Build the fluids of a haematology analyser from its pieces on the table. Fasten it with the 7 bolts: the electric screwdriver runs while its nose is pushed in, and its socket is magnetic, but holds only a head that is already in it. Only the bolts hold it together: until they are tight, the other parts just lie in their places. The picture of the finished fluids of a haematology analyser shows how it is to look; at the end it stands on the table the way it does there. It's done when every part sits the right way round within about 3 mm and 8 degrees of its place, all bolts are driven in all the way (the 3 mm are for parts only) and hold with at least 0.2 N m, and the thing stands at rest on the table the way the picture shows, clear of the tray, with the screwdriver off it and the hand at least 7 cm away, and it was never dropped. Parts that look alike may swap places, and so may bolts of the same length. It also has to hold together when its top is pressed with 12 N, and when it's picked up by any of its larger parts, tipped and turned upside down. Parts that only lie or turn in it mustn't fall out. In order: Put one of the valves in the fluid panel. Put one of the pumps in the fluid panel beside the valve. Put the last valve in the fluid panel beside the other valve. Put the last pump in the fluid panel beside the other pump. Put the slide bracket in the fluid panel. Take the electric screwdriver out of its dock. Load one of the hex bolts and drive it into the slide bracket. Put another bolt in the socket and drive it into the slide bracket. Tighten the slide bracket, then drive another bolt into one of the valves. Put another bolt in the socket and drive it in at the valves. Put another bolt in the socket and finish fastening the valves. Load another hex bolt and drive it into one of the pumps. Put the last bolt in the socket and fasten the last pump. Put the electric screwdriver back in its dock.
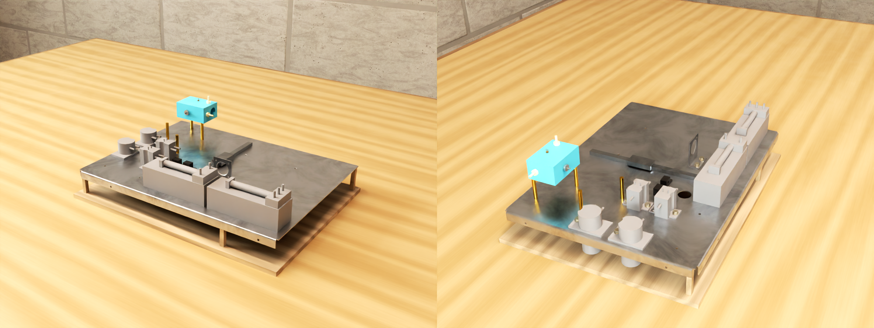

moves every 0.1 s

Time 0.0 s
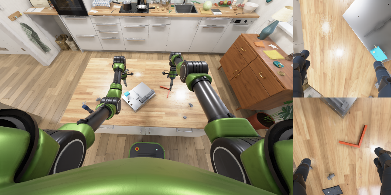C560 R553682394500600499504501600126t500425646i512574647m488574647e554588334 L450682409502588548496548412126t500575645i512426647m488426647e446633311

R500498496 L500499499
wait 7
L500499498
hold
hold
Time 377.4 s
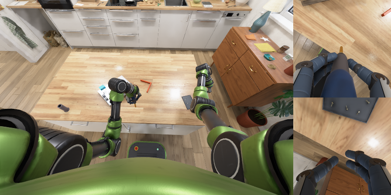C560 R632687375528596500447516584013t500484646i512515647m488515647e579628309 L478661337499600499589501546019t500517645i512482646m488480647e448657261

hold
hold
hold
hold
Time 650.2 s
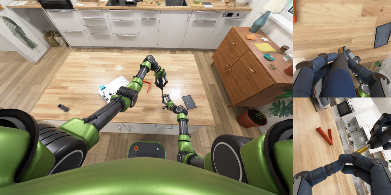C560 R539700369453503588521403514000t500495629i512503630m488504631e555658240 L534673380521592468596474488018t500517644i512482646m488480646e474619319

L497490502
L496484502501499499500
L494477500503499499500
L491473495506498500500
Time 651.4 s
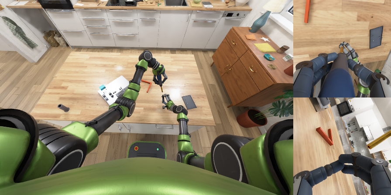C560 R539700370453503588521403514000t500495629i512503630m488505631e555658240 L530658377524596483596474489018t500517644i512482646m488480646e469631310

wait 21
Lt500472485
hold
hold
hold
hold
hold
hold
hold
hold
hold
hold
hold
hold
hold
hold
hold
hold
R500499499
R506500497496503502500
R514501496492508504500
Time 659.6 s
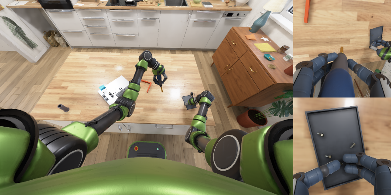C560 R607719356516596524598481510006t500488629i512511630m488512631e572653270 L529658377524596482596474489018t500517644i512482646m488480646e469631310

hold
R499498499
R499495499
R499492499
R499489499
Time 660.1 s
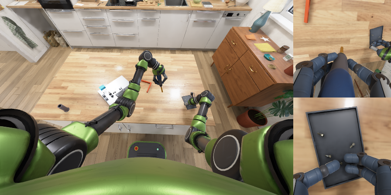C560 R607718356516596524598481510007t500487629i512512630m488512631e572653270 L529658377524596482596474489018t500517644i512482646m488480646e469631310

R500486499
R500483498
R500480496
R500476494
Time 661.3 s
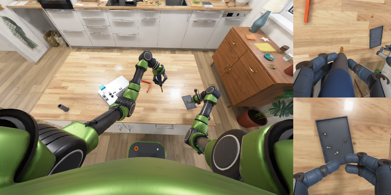C560 R608702354516596524598481510007t500487629i512512630m488512631e571653268 L529658377524596482596474489018t500517644i512482646m488480646e469631310

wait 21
Lt500472486
hold
hold
hold
hold
hold
hold
hold
hold
R500501503500502500500
R503507509500504500500
R507513517500507500500
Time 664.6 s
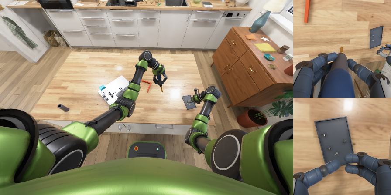C560 R608702355516596524598481508007t500487629i512512630m488512631e571653269 L529658377524596482596474489018t500517644i512482646m488480646e469631310

R510518523500509500500
R511519525501509500500
R510520522501508500500 L499498499
R507519515501506500500
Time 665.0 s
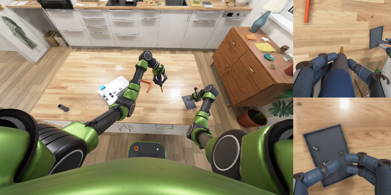C560 R612710363518596522598482498007t500487629i512512630m488512631e575650276 L529658377524596482596474489018t500517644i512482646m488480646e469631310

R503516508
R500513502
R499511500
R499511499
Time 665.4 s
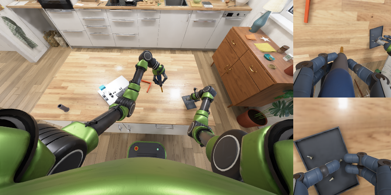C560 R613715365519596522598482495007t500487629i512512630m488512631e576649278 L529658376524596482596474489018t500517644i512482646m488480646e469631310

R499511499
R499509499
hold
hold
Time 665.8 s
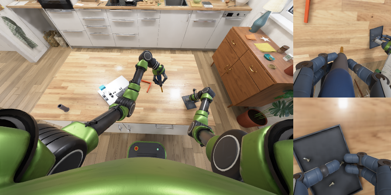C560 R613719365519596522598482495007t500487629i512512630m488512631e576649278 L529658377524596482596474489018t500517644i512482646m488480646e469631310

hold
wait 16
R499499499
R499501499500498500500
R498502499500497500500
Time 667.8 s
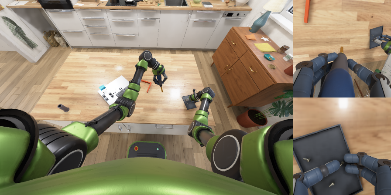C560 R613719365519596522598482496007t500487629i512512630m488512631e576649278 L529658377524596482596474489018t500517644i512482646m488480646e469631310

R499502499
R499502499
Rt500499501
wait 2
Rt500503501i500496500m500494499
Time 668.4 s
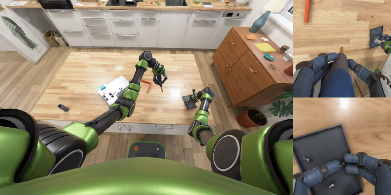C560 R613720366518596522598482497007t500488628i512512630m488512631e577649279 L530658377524596482596474489018t500517644i512482646m488480646e469631310

hold
Rt500503501i500496500
Rt500504501i500496500m500495500
Ri500496500
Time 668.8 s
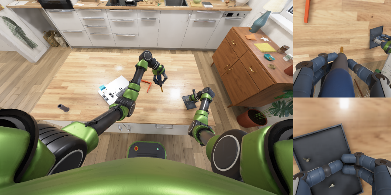C560 R613720366518596522598482497000t500493629i512507630m488506630e577649279 L530658377524596482596474489018t500517644i512482646m488480646e469631310

Rt500501500i500499500m500499500
Rt500503498i500497499m500497499
Rt500505497i500496498m500496498
hold
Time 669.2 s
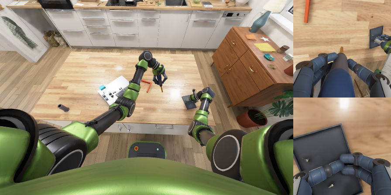C560 R613720365518596522598482497000t500495628i512505630m488504629e577648279 L529658377524596482596474489018t500517644i512482646m488480646e469631310

hold
Rt500503498
hold
Rm500496499
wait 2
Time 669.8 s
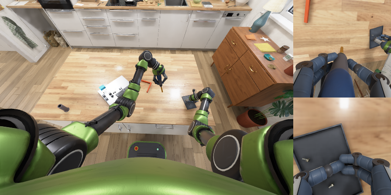C560 R613720365518596522598482497000t500495628i512504629m488504630e577648279 L529658377524596482596474489018t500517644i512482646m488480646e469631310

hold
hold
R499497499
R498495499
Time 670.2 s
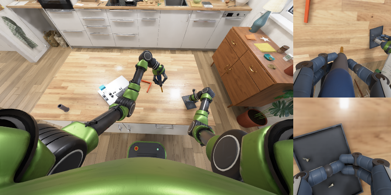C560 R613720365518596522598482497000t500495628i512504629m488504630e577649279 L529658377524596482596474489018t500517644i512482646m488480646e469631310

R499491499
R499487499
R499484498t500501500i500499500m500499499
R500481497
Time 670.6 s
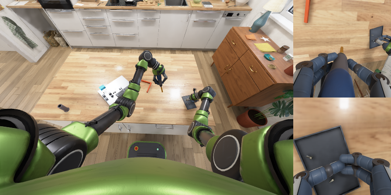C560 R613716365518596522598482497000t500496627i512504629m488503630e576649278 L529658377524596482596474489018t500517644i512482646m488480646e469631310

R500478495
R500475494
R499474494
R499475495m500498499
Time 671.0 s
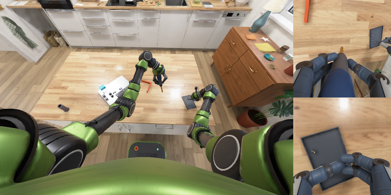C560 R613707364518596523598482497000t500496628i512504630m488503630e575650276 L529658377524596482596474489018t500517644i512482646m488480646e469631310

R499479496
R499484496
hold
R499495498i500498499
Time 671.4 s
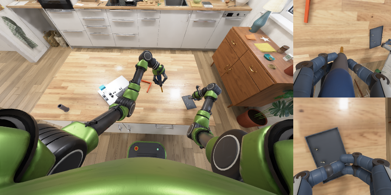C560 R613703363518596522598482497000t500496628i512504630m488503630e575650275 L529658377524596482596474489018t500517644i512482646m488480646e469631310

hold
hold
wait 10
R493499498502498498500 L498498495498499501500
R483499496506494495500 L498498490495496501500
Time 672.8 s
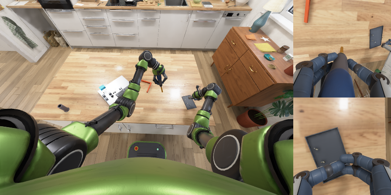C560 R613703363519596523598481498000t500496628i512504630m488503630e575650275 L529658376524596482596474489018t500517644i512482646m488480646e469631310

R471498494510489491500 L497498485493494502500
R461497492514485488500 L497498482492493502500
R451496491518481486500 L496497482492493502500
R443497489521478483500 L496498483492493502500
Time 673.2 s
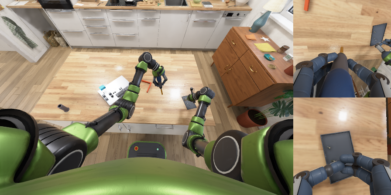C560 R601702361525588540595469509000t500496628i512504630m488503630e565655263 L529657371523594475597476499018t500517644i512482646m488480646e468634307

R438498488523475482500 L497498485492493502500
R437497487524474481500 L497499485492494502500
R437497487525474481500 L498498489494495502500
R437498488525474481500 L498499493
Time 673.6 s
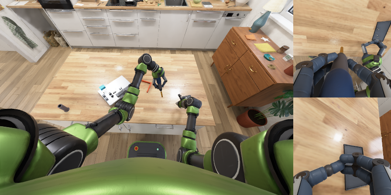C560 R580701358526567569580444524000t500496628i512504630m488502630e555658241 L528657366523592468597479508018t500517644i512482646m488480646e468636305

R437498488525474481500
R437498488525474481500 L499499498500500500500
R441499488523476482500
R446500489521478483500
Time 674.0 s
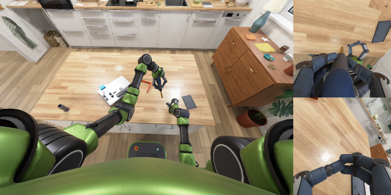C560 R561700356516542589559423525000t500496628i512504630m488502630e555656223 L528658366523592468597479509018t500517644i512482646m488480646e468636305

R454500491518481486500
R462500493515484489500
R471500495512487491500
R477500495509490493500
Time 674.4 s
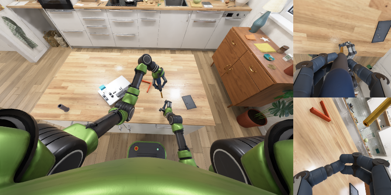C560 R544700354500520598539410518000t500496628i512504630m488502630e558654218 L528658366523592468597479509018t500517644i512482646m488480646e468636305

R481499496507492495500
R483499496506493495500
R487499497505494496500
hold
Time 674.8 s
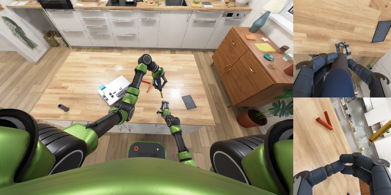C560 R538699352492512599531406514000t500496628i512504630m488502630e560654217 L528658366523592468597479509018t500517644i512482646m488480646e468636305

hold
hold
hold
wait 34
L499499500500501499500
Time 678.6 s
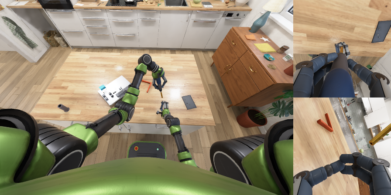C560 R537699352490511599530406514000t500496628i512504630m488502630e560654217 L528658366523592468597479509018t500517644i512482646m488480646e468636305

L499504502499504497500
L499510505497508494500
L499516507496512492500
L499518509496514490500
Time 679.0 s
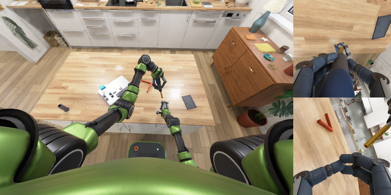C560 R537699352490511599530406514000t500496628i512504630m488502630e560654217 L528662368525589462596473500018t500517644i512482646m488480646e468634308

L499517508496514490500
L499515507496512491500
L499512505497510493500
L499509504498508494500
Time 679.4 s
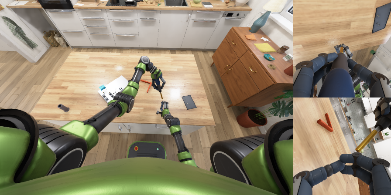C560 R537699352490511599530406514000t500496628i512504630m488502630e560654217 L528667370528584454592463488018t500517644i512482646m488480646e468627315

L499505502
hold
hold
hold
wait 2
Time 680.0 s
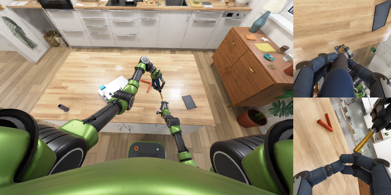C560 R537699352490511599530406514000t500496628i512504630m488502630e560654217 L528669371529583453591460486018t500517644i512482646m488480646e468624317

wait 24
L500500498
L501505495
L502508493
L503510492
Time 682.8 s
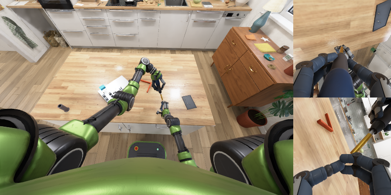C560 R537699352490511599530406514000t500496628i512504630m488502630e560654217 L529671369529583453591460486018t500517644i512482646m488480646e469625316

L503509493
L502507494
L501505495
R499499499 L501503496
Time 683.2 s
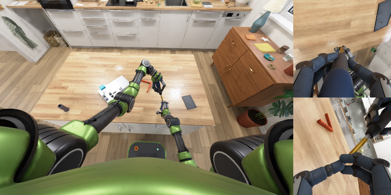C560 R537699352490511599530406514000t500496628i512504630m488502630e560654217 L530674368529583453591460486018t500517644i512482646m488480646e469626315

hold
L500500498
hold
hold
L499499499
